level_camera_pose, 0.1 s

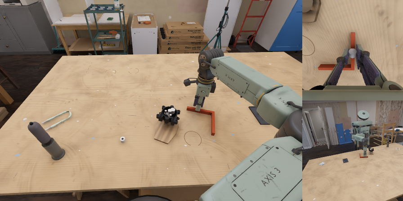R 229 510 507, 3 100 -1, 28 0 96, 19. Base. Camera 553, 0 68 73, 100 0 0
R557627377503600499528500596019 B500500500

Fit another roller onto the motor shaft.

R558627377482598505528500596010
